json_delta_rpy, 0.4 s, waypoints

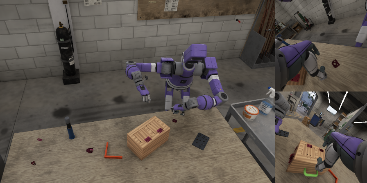R 491 -370 297, 31 14 -94, 85 40 34, 30, tips 16 16 107, 16 78 108, 6 43 75, -10 40 66. L 433 -101 126, -5 3 -100, 45 89 1, 30, tips 16 -16 107, 16 -78 107, 6 -43 74, -10 -40 66. Base. Camera 1658 -453 1386, -77 1 -64, -2 100 3

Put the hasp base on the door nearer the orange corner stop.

{"right": {"position": {"x": 0.0, "y": -0.1, "z": 0.0}, "thumb": {"thumb_x": 0.0, "thumb_y": -0.1, "thumb_z": 0.0}, "index": {"index_x": -0.1, "index_y": -0.1, "index_z": -0.1}, "middle": {"middle_x": 0.2, "middle_y": 0.0, "middle_z": 0.4}, "ring": {"ring_x": 0.0, "ring_y": -0.4, "ring_z": -0.4}}, "left": {"position": {"x": -3.9, "y": 0.1, "z": -88.0}, "rotation": {"roll": -0.2, "pitch": -0.5, "yaw": -0.5}, "thumb": {"thumb_x": -0.1, "thumb_y": 0.2, "thumb_z": 0.0}, "index": {"index_x": 0.4, "index_y": -0.1, "index_z": 0.6}, "middle": {"middle_x": 0.0, "middle_y": 0.0, "middle_z": 0.1}, "ring": {"ring_x": 0.0, "ring_y": -0.1, "ring_z": 0.7}}, "base": {"forward": -0.2, "left": 0.0, "turn_left": 0.0}}
